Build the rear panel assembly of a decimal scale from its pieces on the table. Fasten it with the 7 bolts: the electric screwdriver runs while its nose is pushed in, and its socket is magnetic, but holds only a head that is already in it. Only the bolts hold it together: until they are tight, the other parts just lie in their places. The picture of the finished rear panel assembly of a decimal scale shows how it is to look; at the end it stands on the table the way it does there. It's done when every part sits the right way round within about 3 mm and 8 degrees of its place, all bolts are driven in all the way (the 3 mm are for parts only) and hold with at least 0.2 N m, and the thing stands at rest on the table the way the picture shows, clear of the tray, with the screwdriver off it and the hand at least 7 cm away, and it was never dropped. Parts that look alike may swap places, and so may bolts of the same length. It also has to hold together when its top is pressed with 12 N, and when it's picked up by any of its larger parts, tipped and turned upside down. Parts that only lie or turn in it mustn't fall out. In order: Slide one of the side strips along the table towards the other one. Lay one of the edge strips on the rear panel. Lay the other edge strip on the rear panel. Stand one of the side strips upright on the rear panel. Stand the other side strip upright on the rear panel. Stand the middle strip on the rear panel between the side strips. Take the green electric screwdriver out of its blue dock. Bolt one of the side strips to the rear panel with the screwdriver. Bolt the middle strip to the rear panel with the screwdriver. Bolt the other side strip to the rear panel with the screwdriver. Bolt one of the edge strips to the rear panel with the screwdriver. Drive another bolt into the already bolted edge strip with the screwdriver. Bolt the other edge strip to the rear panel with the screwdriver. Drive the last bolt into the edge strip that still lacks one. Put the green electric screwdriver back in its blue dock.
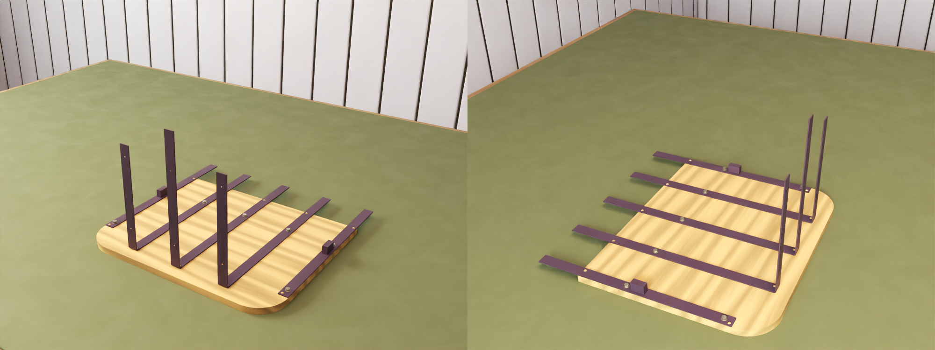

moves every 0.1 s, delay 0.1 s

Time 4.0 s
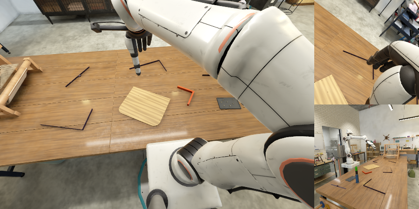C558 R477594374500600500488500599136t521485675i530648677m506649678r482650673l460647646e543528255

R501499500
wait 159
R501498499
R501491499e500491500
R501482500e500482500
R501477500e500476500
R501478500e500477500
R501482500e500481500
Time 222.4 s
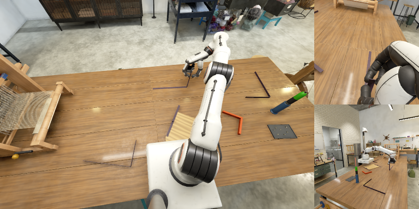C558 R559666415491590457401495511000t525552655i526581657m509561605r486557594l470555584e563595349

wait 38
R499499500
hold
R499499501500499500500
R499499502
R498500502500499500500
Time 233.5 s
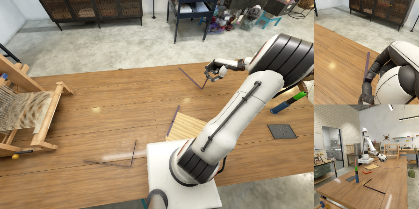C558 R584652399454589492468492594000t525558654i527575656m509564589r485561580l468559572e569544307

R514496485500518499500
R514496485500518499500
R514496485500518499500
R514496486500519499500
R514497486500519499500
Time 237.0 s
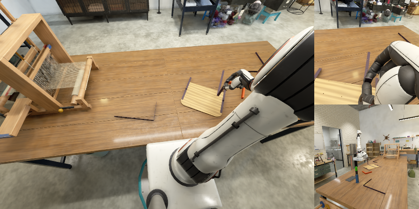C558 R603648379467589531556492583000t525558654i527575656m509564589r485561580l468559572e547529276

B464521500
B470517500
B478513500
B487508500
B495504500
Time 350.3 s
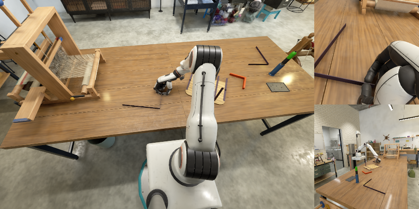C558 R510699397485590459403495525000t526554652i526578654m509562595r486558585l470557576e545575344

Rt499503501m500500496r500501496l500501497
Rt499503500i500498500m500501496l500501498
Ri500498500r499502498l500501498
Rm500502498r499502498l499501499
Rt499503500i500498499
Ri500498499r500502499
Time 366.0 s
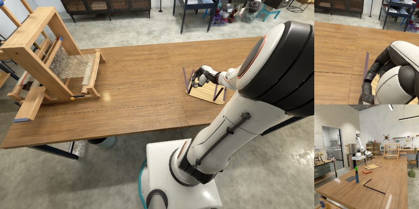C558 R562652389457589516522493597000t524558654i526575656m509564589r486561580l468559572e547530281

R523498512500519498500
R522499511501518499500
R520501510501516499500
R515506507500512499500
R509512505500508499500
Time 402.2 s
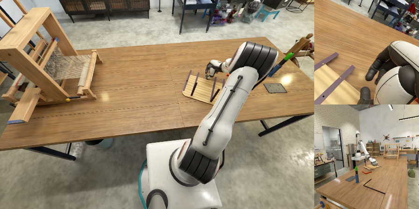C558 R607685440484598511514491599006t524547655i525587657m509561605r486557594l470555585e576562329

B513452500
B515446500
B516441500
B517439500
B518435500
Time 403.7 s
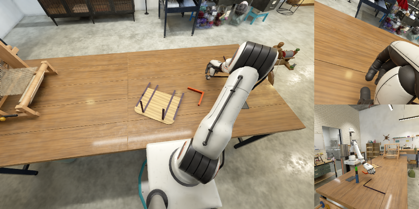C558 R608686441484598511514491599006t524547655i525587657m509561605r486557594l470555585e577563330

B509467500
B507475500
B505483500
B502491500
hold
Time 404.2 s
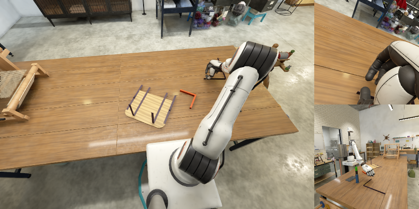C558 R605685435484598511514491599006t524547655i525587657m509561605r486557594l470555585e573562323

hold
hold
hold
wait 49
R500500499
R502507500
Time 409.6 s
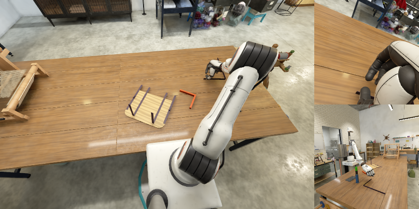C558 R605685435484598511514491599006t524547655i525587657m509561605r486557594l470555585e573563324

R505517500
R506523500
R505524501t500502500i500498500
R503519501t500501500i500499500l500500499
R501512500t501503499i501497499m500500498r500500498l500501498
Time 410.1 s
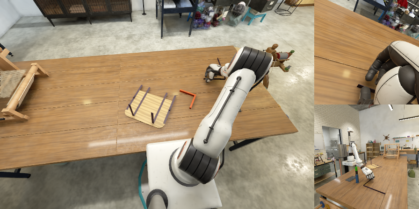C558 R607696435483598511514491599004t524548655i525586657m509561605r486557594l470555585e577570328

R500506499t501505498i501495498m500500495r500500496l501500496
R499503499t501506498i501494498r500500496l501501496
Rm500500495r500500496l501501496
R499501499t500503499i500497499m500500496r500500496l501501496
R499501499t500502500i500498499m500500496r500501496l500500497
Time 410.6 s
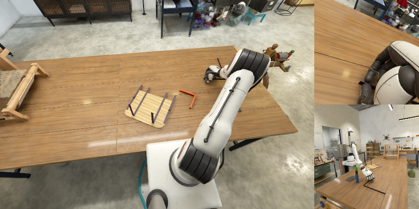C558 R608698435484598511514491599000t525555652i526580655m509561597r486557588l471557579e577571328

Ri500499500m500500496r500501496l500500497
Rt500502501i500498500m500500496r500501496l500501497
Rt500502500m500500496r500501496l500501497
Rt500503500i501498500m500501497r499501496l500501497
Ri500498500m500501497r499501497l500501498
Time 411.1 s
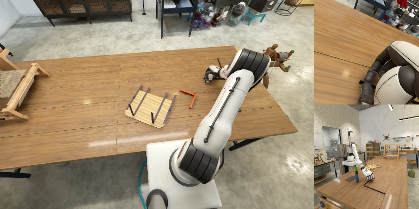C558 R608698435484598511514491599000t525557652i527577654m509562591r486558582l470558574e577571328

Rm500502498r499502498
Rt500502500i500497499l500501499
Rt500503500r500502499
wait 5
R499499500t499502500i500498500
hold
R500499499
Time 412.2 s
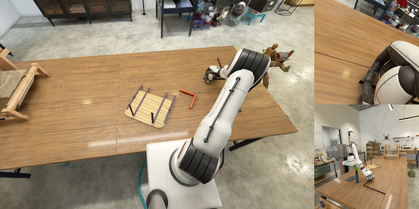C558 R607698435484598511514491599000t525558653i526577655m509564589r486561580l469559572e577571328

R500498499t500502500
R500495499m500500501l500500501
R500490499r500500501
R502484499l501500501
R504478499m500500501
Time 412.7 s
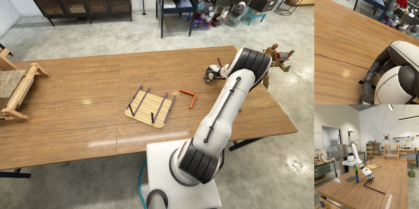C558 R608695435484598511514491599000t525558654i526577656m509563590r486561580l469559573e577569327

R506473500
R510468500m500500501
R514465499r500500501l501499501
R517464498m500500501
R519467498
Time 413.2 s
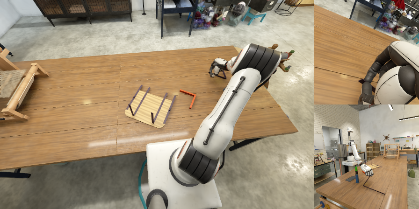C558 R614678435484598512514491599000t525558654i526576656m509563591r486560582l470558574e576563322

R522469499
R526472498
R530474498
R533478498t501502499
R534482498
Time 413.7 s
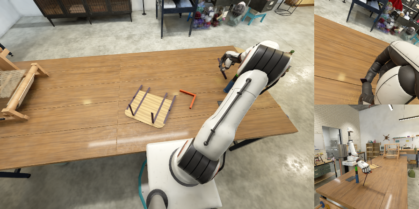C558 R629664435484598511514491599000t525558653i526576656m509563591r486560582l470558574e581564319

R536485498
R535489499
R533493499
R529495499
R524497499
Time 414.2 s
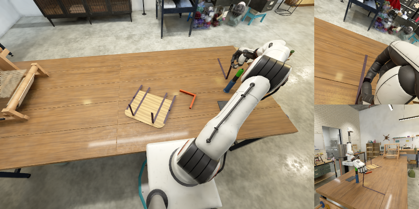C558 R648659434484598511514492599000t525558653i526576656m509563591r486560582l470558574e590574320

R518498499
R511498499
R506498499t500501500
Rt500501500i500499500
Rt500499500i500501500
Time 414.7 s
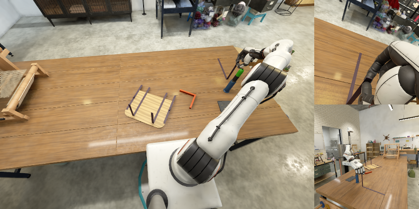C558 R654658434484598511514491599000t525558654i526576656m509563591r486560582l470558574e593580321

Rt500498500i500502500
Rt500497500i500503500
Rt500497500
Rt500497500i500502500m500499504r500499503l500499502
Rt499497500i499502500m500499508r499501505
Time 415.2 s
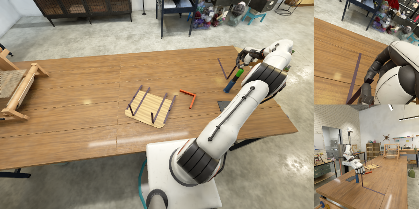C558 R654658434484598511514491599000t525554654i526580656m509563592r486560582l469558575e593580321

Rt499498501m500500509r499500506l500498507
Rr500500505
Rt500499501m499500503r501496506l500500504
Rm499500503r500497505l501500502
Rl501500502
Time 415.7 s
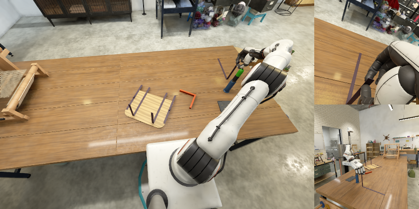C558 R654658434484598511514491599000t524552655i526582656m509562602r486557592l469556582e593580321

Rm500500503
Rl500500502
Rm500500502
hold
hold
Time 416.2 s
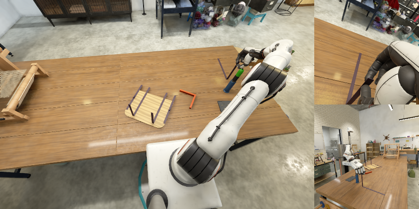C558 R654658434484598511514491599000t524552655i526582656m509562605r486557593l469556584e593580321

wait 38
R499498500500499500500
R498498501500498500500t500502500i500498501
Rt500505500i501496501
Ri501495500
Rt500504500i501494499
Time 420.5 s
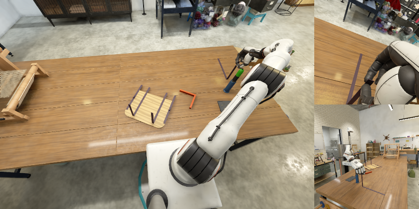C558 R654658435484598511513491599000t524555655i526579657m509562605r486557593l469556584e594581321

Rt500500499i500498499
Rt501504497i501496497m500500498r500500498l501500498
Rt501509495i501492495m500500495r500500496l501501496
Rt502512494i502489494r500500496
Rm500500495r500500496l501501496
Rt502512494i502489494m500500496r500501496l501501497
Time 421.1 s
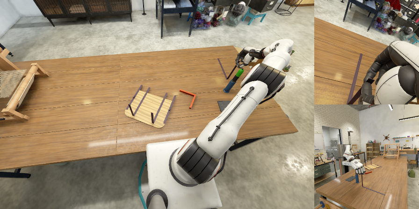C558 R654658435484598511513491599000t525558653i527575656m509562600r486557589l470557580e594581321

Rm500500496r500501496l501501497
Rm500500496r500501496l500501497
Rm500500496r500501496l500500497
Rm500500496r500501496l500501497
Rm500500496r500501496l500501497
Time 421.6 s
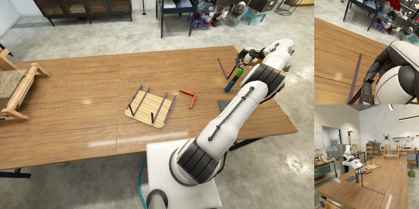C558 R654658435484598511513491599000t524558654i527575656m509562593r486558583l470558575e594581321

Rm500501497r500501497
Rm500502498r499502498
Rm500502498l500500499
Rm500501499r499502499
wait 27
R499496499
R500493499
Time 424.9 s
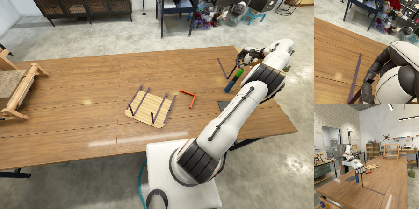C558 R654658435484598511513491599000t524558654i527575656m509564589r485561579l469559572e594581321

R500489499501501500500
R499486498502502500500i502488493
R498482498503502501500
R493480498502503502500
R480484494502504504500
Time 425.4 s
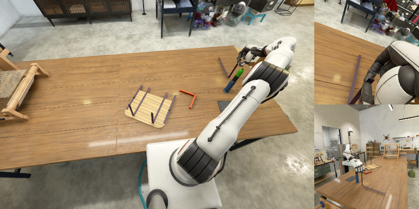C558 R653652435483598514516489598000t524558654i526575656m509564589r485561579l469559572e592576319

R466487489503506506500
R456491485503508507500
R452494485502508507500
R450496485501508506500
R450497486501508504500
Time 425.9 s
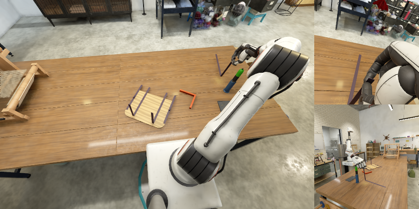C558 R632647429475594522530486594000t524558654i526575656m509564589r485561579l469559572e577553310

R450496486501507503500
R450496486501507502500
R450496486500506501500
R450496487500506501500
R450496488500505500500t502511495
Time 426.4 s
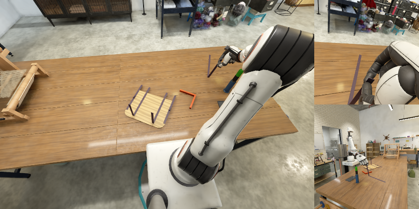C558 R606645423475593528544485588000t524558654i527575656m509564589r485561579l469559572e560538299

R449496487500504499500
R448496486499504498500
R450497485499503498500
R450497485499502498500
R451498486499502498500
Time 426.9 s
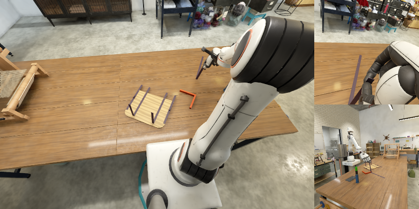C558 R579643416480593530552484584000t524558654i527575656m509564589r485561579l469559572e546531286

R449499486499501498500
R450500486499500498500
R449499486499500498500
R449498487498500498500
R448498488497499498500
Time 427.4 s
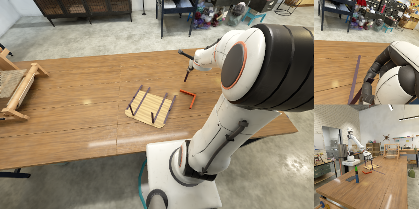C558 R552642408486595529554483582000t524558654i527575656m509564589r485561579l469559572e538528275

R449497488497499498500
R448497488497499499500
R449496489497498499500
R449496490496498499500
R453495491496499500500
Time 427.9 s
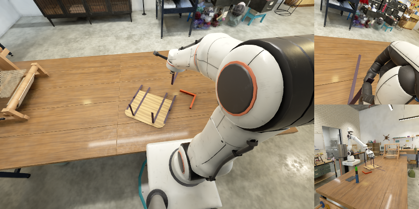C558 R525640401490596524553484583000t524558654i527575656m509564589r485561579l469559572e535528271

R465497493496499500500
R477498496
R490498500
hold
R501499501
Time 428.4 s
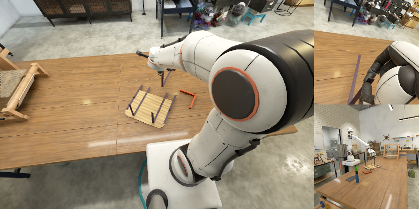C558 R512639398491597520553487584000t524558654i527575656m509564589r485561579l469559572e534528272

hold
hold
B498501500
B492506500
R500498499500500500500 B482513500
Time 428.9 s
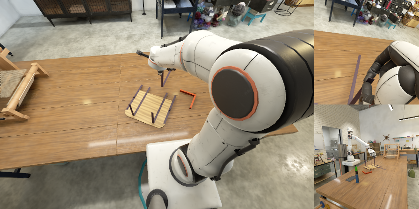C558 R511640398490597520552488584000t524558654i527575656m509564589r485561579l469559572e534528270

R499498498 B471521500
B462527500
B455532499
Rt503511494 B452534499
B448537500
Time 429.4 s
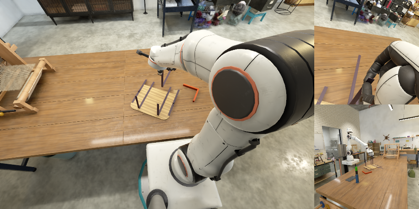C557 R506643395490598520552488585000t524558654i527575656m509564589r485561579l469559572e528532265

B448536500
B449536500
B452534500
B458530500
B466525500
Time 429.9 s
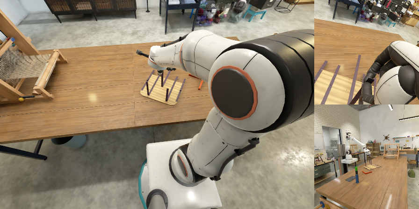C558 R502641397490597520552488585000t524558654i527575656m509564589r485561579l469559572e525529268

B475518500
B484511500
hold
hold
hold
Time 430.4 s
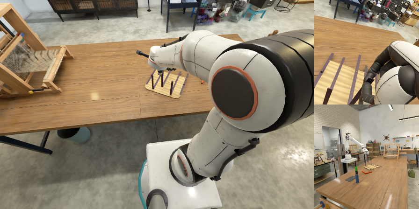C558 R510637401490597520552488585000t524558654i527575656m509564589r485561579l469559572e534526275

hold
hold
hold
hold
hold
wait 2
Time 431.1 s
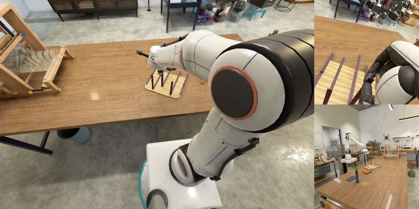C558 R510637401490598520551488585000t524558654i527575656m509564589r485561579l469559572e534526274

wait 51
R501500499t503511495
R501504500
R501511501
R501519501501500501500
R502525500
R502525499501500501500
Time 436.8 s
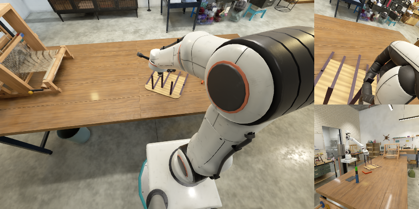C558 R510644401489597520552488585000t524558654i527575656m509564589r485561579l469559572e532526279

R501521499
R500513499
R500507499
R500502500
hold
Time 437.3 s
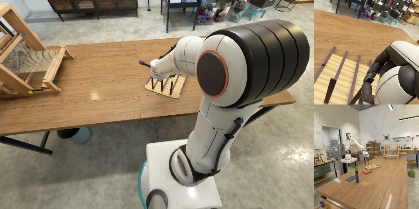C558 R510652401488597520551488585000t524558654i527575656m509564589r485561579l469559572e531527284

hold
hold
hold
hold
hold
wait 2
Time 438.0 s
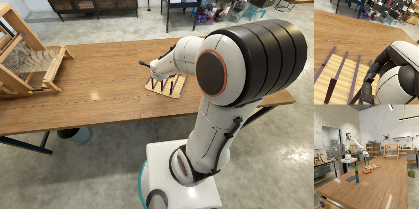C558 R510652402488597520552488585000t524558654i527575656m509564589r485561579l469559572e531527284

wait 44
R500500498
R500501498
R500502498
R500502499
R501501499
R501500499
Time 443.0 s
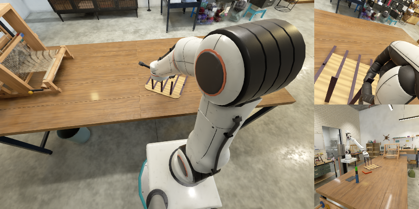C558 R509654401488597520552488585000t524558654i527575656m509564589r485561579l469559572e530528284

hold
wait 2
Rt502507497i502493496
Rt500502499i500498499
Rt500499500i500501500
Rt499498500i499502500
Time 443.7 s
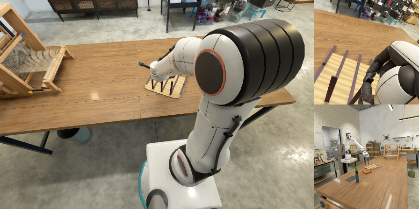C558 R510654401489597521552488585000t525558654i527575656m509564589r485561579l469559572e530528284

Rt500497500i500503500
Rt500496500i499503500
Rt500492500i499508500m500498507r500498506l501498505
Rt500492500i499508500m500497510r500498507l500498506
Rm500498511r501498508l500498506
Ri499503501m500500507r501499507l500499507
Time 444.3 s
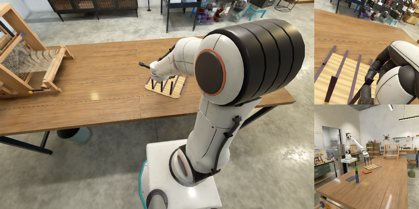C558 R510654401489597521552488585003t524549654i526585656m509561597r485559585l469557577e530528284

Rm500501506r501498507l501499506
Rm500500503r500499505l501499504
Rm500500503
hold
Rl500500501
hold
